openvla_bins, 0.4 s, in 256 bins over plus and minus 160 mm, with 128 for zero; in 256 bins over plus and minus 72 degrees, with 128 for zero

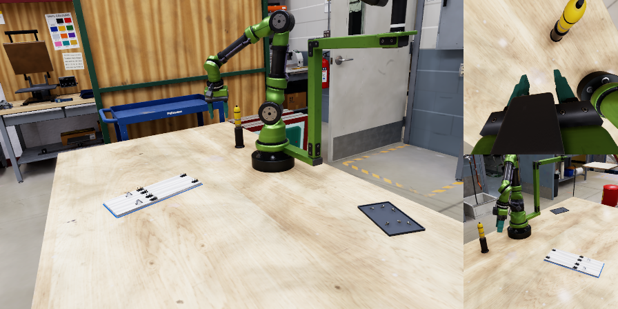R -54 -172 1367, 10 82 56, 99 -5 -10, 52. Camera 473, -8 -94 -33

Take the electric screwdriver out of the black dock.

154 97 151 138 136 130 142
